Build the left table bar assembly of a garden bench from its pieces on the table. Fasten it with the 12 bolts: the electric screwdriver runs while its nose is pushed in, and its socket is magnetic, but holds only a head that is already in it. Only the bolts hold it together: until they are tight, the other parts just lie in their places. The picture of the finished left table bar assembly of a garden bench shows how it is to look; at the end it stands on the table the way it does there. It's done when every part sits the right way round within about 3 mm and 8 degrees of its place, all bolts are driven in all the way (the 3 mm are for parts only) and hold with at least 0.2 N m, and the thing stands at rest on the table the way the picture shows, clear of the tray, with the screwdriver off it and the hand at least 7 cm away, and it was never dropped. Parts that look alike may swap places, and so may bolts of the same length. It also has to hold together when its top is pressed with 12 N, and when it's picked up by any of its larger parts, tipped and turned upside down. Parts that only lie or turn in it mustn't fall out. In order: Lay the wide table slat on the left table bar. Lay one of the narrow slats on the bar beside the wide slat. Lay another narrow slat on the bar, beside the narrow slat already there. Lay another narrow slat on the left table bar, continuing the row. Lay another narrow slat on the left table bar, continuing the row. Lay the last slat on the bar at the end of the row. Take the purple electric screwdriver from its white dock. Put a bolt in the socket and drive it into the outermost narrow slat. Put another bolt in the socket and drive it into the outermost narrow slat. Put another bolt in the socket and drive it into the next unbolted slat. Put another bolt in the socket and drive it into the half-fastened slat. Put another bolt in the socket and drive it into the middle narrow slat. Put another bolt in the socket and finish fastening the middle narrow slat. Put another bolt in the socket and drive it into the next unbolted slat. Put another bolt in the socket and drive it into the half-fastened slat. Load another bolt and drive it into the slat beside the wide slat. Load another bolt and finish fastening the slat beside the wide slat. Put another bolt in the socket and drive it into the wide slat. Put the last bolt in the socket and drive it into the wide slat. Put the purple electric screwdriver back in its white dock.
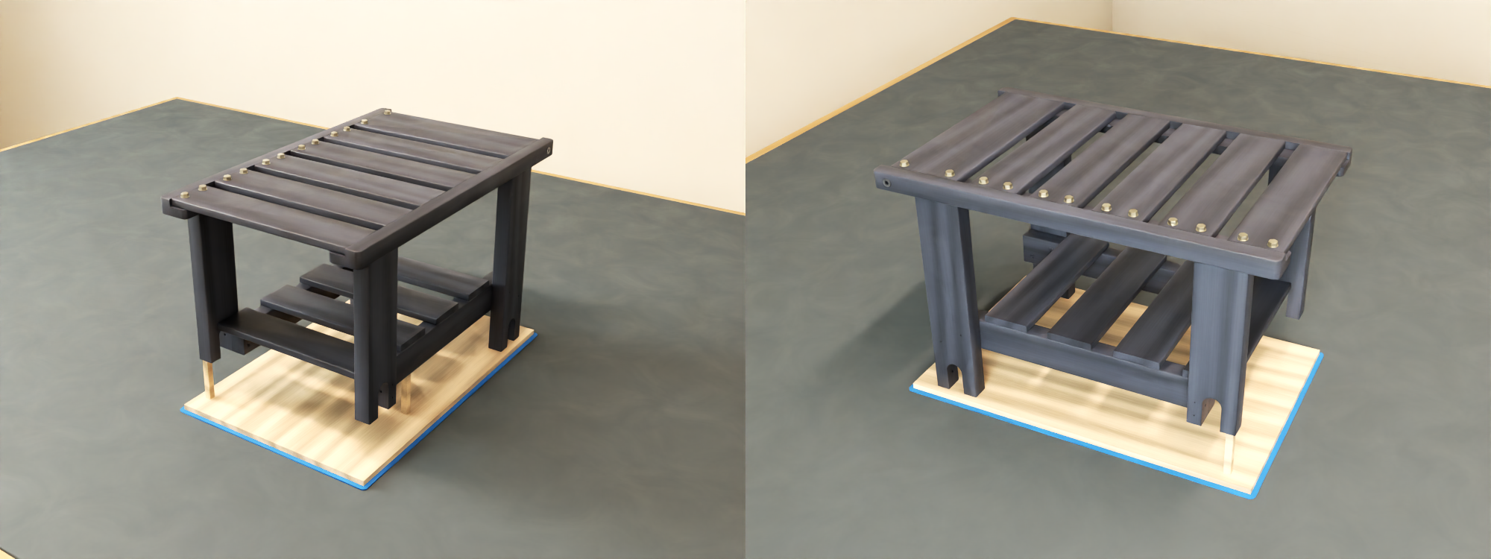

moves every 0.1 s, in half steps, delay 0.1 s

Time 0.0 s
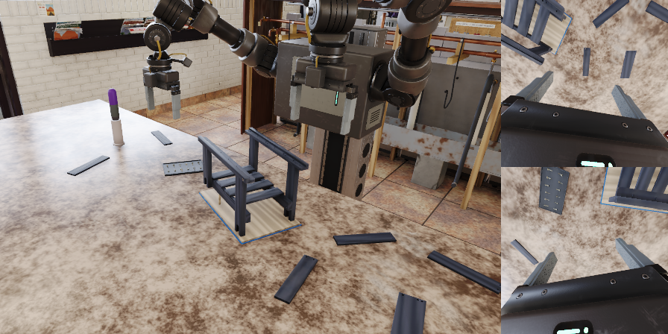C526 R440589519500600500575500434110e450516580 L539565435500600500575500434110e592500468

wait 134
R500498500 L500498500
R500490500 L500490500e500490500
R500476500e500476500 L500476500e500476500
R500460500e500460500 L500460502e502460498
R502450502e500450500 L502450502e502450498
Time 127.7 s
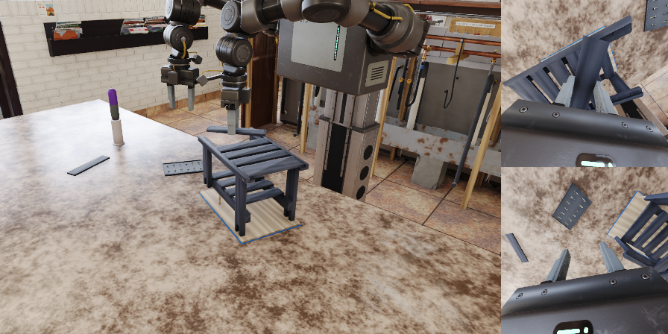C526 R449592544500600500590500456055e439502600 L493594499500600500517500599037e542503469

R488498514500532500500
R494500508
R498500502500504500500
hold
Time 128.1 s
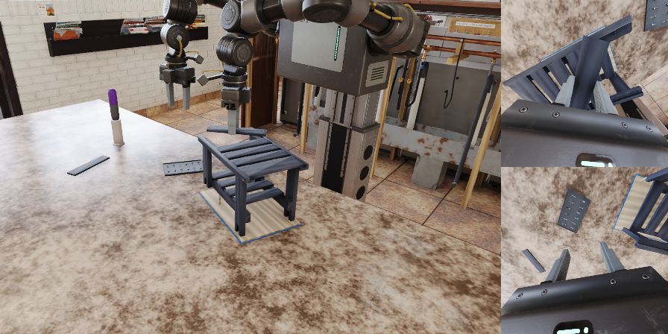C526 R447592545500600500582500443055e439501602 L493594499500600500517500599037e542503469

hold
hold
B500500501
R502500498 L502500498500498500500 B500500504
R502500490 L506500494 B500500510
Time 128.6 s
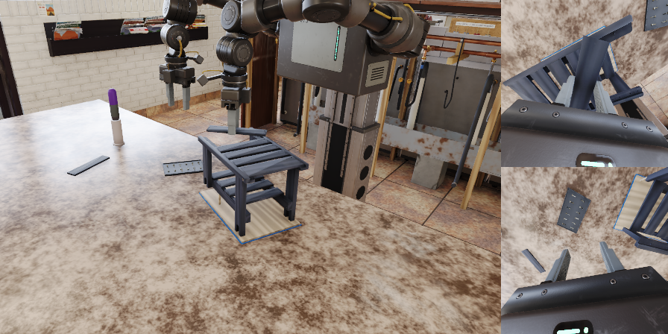C526 R447592545500600500583500444055e439501601 L493594499500600500516500599037e542503468

R506500480500496500500 L514500486500496500500 B500500518
R510498472500494500500 L520498480500494500500 B500500525
R514498468502494500500 L524500478500494500500e518492482 B500500530
R514500470500494500500 L524500482500494500500 B500500536
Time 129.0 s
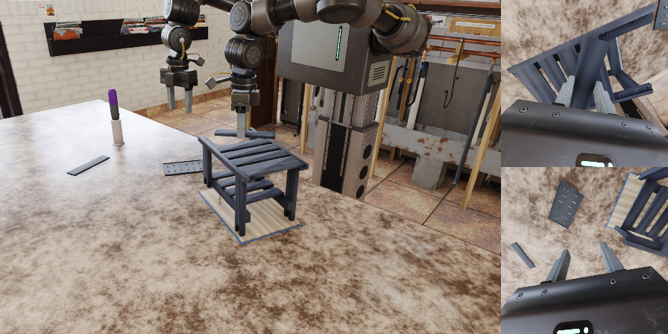C526 R452592532500600500588500452055e440500588 L502594490500600500507500600037e553502463

R514500472500494500500 L522500484500494500500 B500500542
R514500476500494500500 L520500486500494500500 B500500547
R514498474500494500500 L520498486500494500500 B500500553
R516500476500494500500 L522498488500494500500 B500500558
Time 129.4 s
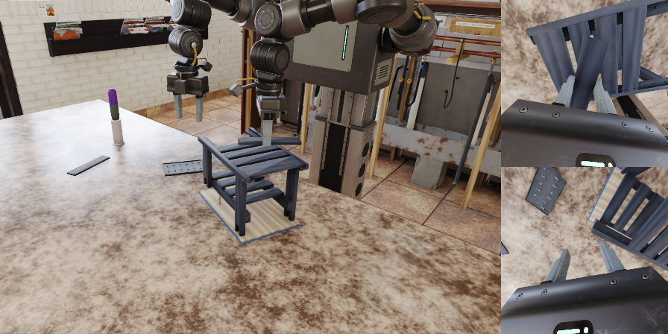C526 R463592510500600501595500468055e444501564 L520594478500600500489500599037e573502458

R518500476500494500500 L524498488500494500500 B500500564
R518498480500494500500 L524500490500496500500 B500500567
R516498482 L522500492500496500500 B500500572
R514500486500496500500 L518500494500496500500 B500500575
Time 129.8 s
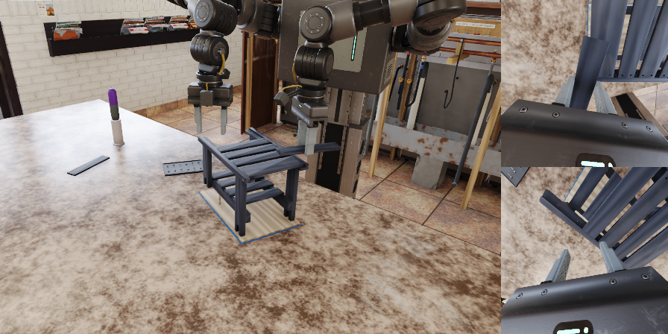C526 R484592485500600501600500490055e454501534 L546594467500600500467500594037e603502457

R514500488e518494488 L516498498500496500500 B500500579
R516500490498496500500 L516498498500496500500 B500500582
R516498490498496502500 L518498498500496500500 B500500585
R516498492 L516500500500496500500 B500500587
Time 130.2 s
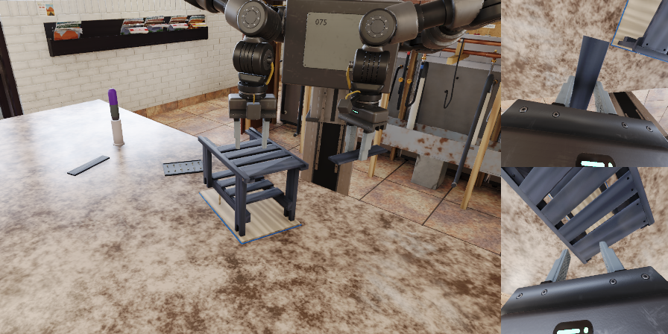C526 R513592463500600500599500516055e474500504 L578593461500600500444500583037e636502465

R514498496500498500500 L512500502 B500500587
R508498498500498500500 L506500502 B500500588
R504498498 L504498502 B500500591
R506500498500498500500 L506498502500498500500 B500500590
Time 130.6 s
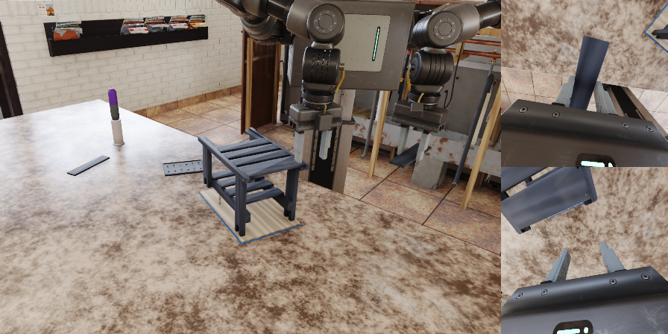C526 R549592449500600500591500541055e500500479 L612594465500600500424500565037e666502482

B500500591
B500500589
R498498502 B500500589
R494498502 L494500500 B500500585
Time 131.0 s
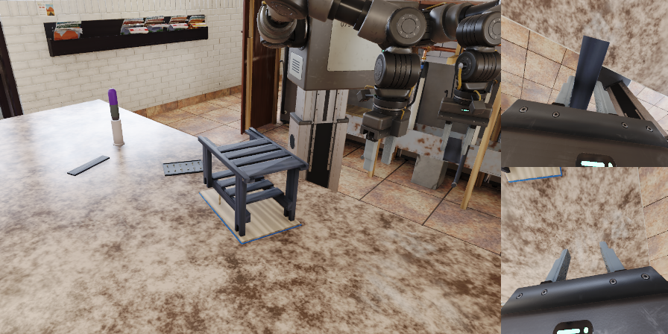C526 R586592445499600501577500564055e531500462 L643594476500600500410500543037e691502507

R490498502500502500500 L492500498500502500500 B500500585
R490500500 L492500496 B500500581
R490500500500502500500 L492498494500502500500 B500500579
R486500498500502500500 L490498494500502500500 B500500575
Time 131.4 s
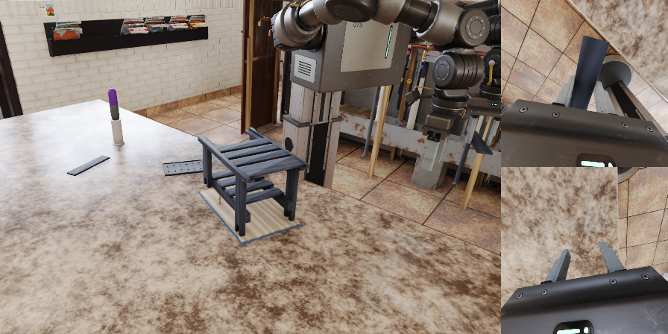C526 R617592449499600501561500579055e560500453 L666594492499600500402499521037e705502534

R484498496500504500500 L488498492500504500500 B500500572
R482498494500504500500 L488500490 B500500567
R480500494500504500500 L486500488500504498500 B500500562
R478500492500504500500 L486500486500504498500 B500500557
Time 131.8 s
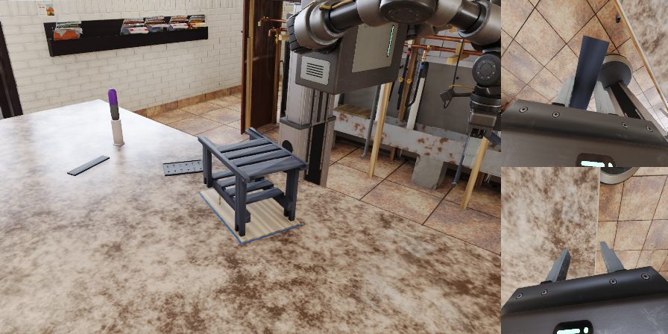C526 R641592457499600500546500589055e584500449 L681594508500600500400500504037e711502556

R476500490500506498500 L486498484500506500500 B500500552
R476498488500506498500 L486498482500506500500 B500500546
R474500488500506500500 L486500480500506500500 B500500541
R476500486 L486500480500506500500 B500500535
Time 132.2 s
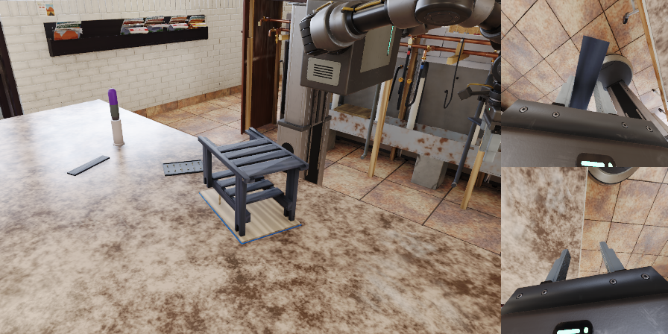C526 R654592464500600500537500593055e598501448 L688593519500600500400500494037e712502571

R474500486500506500500 L486500480500506500500 B500500529
R474500484500506500500 L486500478498506500500 B500500522
R472500484500506500500 L484500476500506500500 B500500515
R472500482500506500500 L482498474500506500500 B500500509
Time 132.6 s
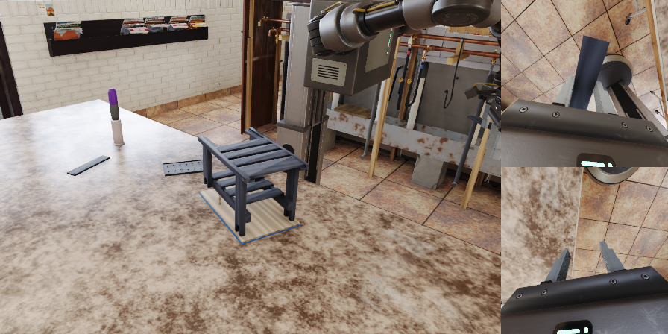C526 R657592466499600500534500594055e603501446 L690594522500600500400500492037e710503576

R472500482500506500500e474494488 L484498474500506500500 B499500504
R474500486500506500500 L486500478e484494480 B493500501
R480498490 L490500486500504500500 B483500500
R484496496500504500500 L490498494 B472500500
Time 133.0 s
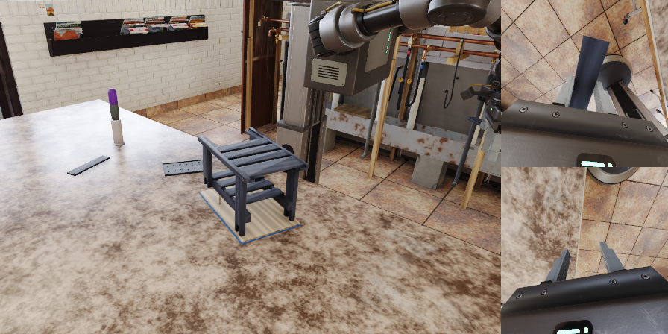C526 R651592465499600501537500593055e597500446 L686594520499600501400499494037e705502575

R486496502 L488494500498502498500 B461500499
B451500499
L496496502 B444500499
B438500500
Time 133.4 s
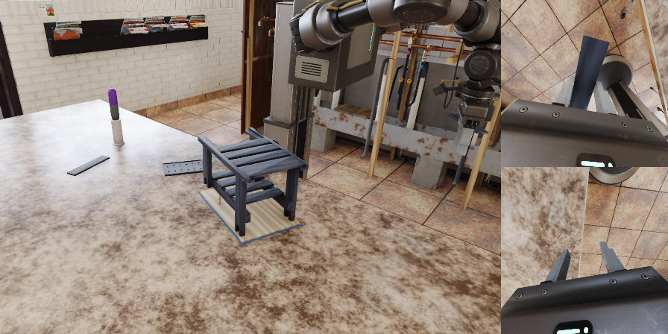C526 R634592476499600500538500592055e581500457 L670594530500600500400500495037e689502585

B433500500
B429500500
B428500499
B429500499
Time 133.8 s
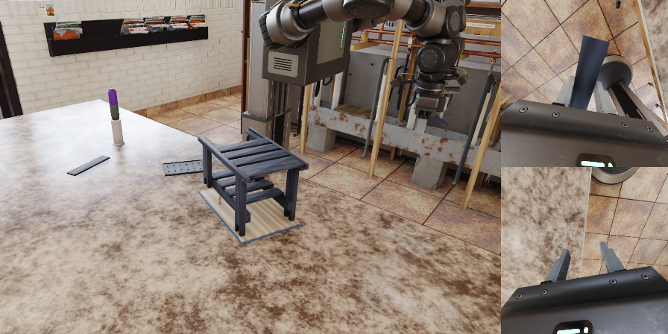C526 R612592493499600500538500592055e558500474 L647594547500600500400500495037e666502602

R498498500 B432500499
R502500498 B437500500
B443500500
B449500500
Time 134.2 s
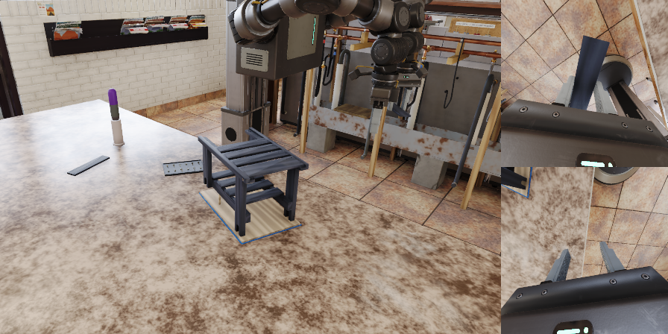C526 R590591509500600500538500592055e537500489 L625593563500600500400500495037e645502617

B459500500
B469500500
B479500500
hold
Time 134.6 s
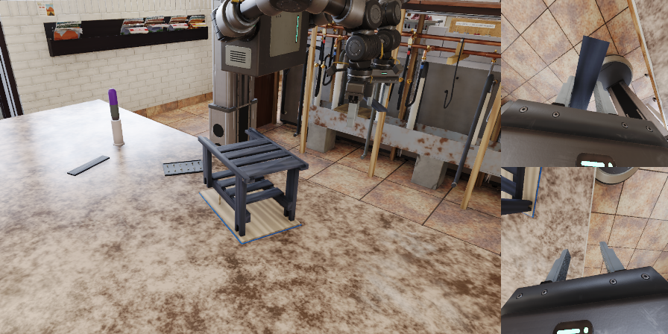C526 R579591517500600500538500592055e526500498 L614593572500600499400500495037e634502626

R502504496 L504502496 B498500496
R496504492500502500500 L500502490502502502500 B501500489
R480502488500504500500 L490502482502506500500 B500500479
R464498484500508500500 L478498474500508500500 B500500470
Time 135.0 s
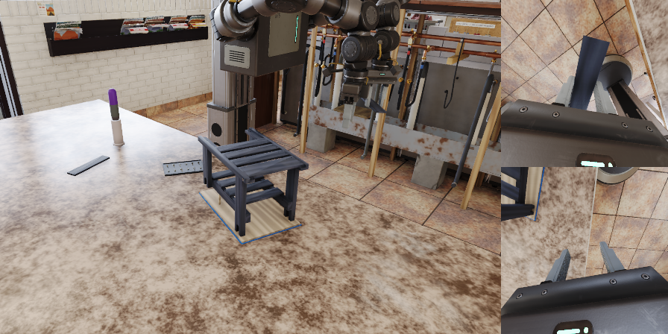C526 R574592514499600500542500591055e519500497 L612594568499600500400499500037e632502621

R456498482500508500500 L470498470500508498500 B500500461
R458498482500510500500 L472498470500508498500 B500500453
R462500484500508500500 L476500472500508500500 B500500446
R464500486500508500500 L478500476498508500500 B500500439
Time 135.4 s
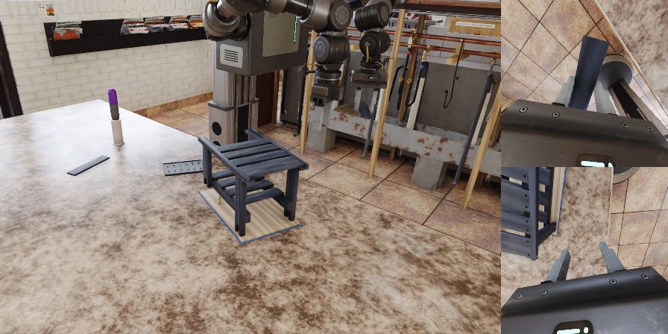C526 R549592505499600500558500581055e493501495 L596594550500600500402500518037e623502601

R464498492500508500500 L476498478498508500500 B501500433
R466498494500506500500 L474498482500508500500 B500500427
R466500496500506500500 L476498484500506500500 B500500423
R472500498 L478500488500506500500 B500500420
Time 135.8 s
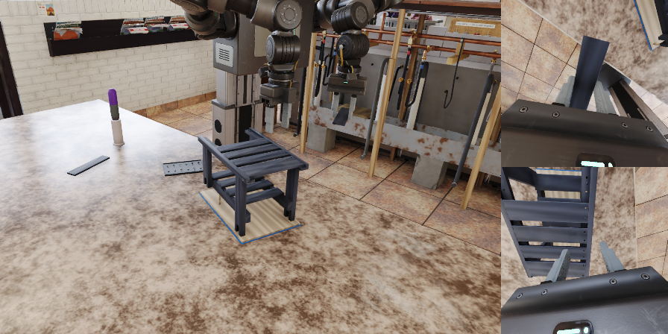C526 R514592499500600500576500565055e457501501 L571594531500600500409500542037e607503577

R478498502500504500500 L482500492 B500500416
R484498502500504500500 L486500496500504500500 B500500414
R486500504500504500500 L490500498 B500500412
R488500504 L490498498 B500500412
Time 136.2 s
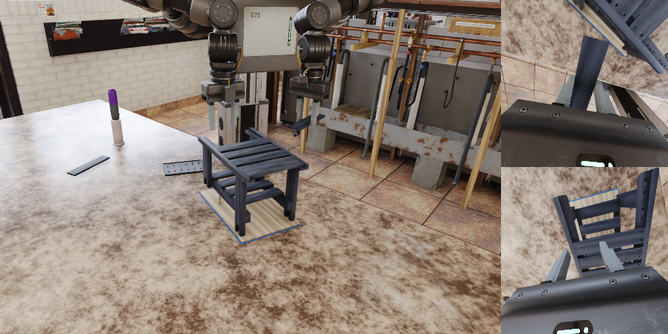C526 R475592503500600501591500541055e420502519 L539594519500600500424500565037e585503554

R494500502 B500500415
R502498500 L502498502 B500500415
R508498498 L508500502 B500500420
R512498496500498500500 L512500502 B500500422
